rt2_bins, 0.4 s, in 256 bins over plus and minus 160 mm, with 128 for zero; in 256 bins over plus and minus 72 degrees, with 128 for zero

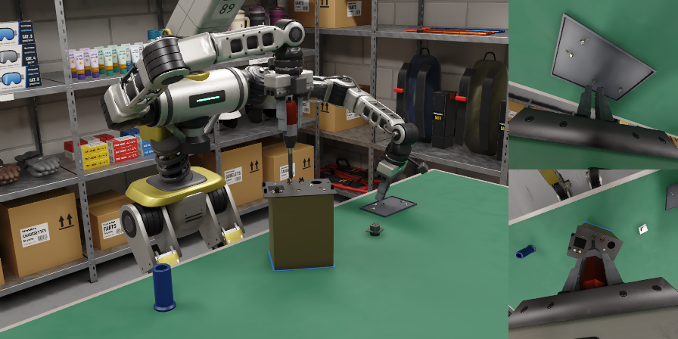R 396 24 1095, 0 0 -100, 8 100 0, 33. L 341 451 791, -32 -7 -95, 22 -97 0, 8. Base. Camera 1397 -947 1420, -73 62 -30, 66 75 -4

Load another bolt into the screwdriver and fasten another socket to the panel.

0 128 127 123 128 128 128 202 128 128 128 128 128 128 234 128 128 128
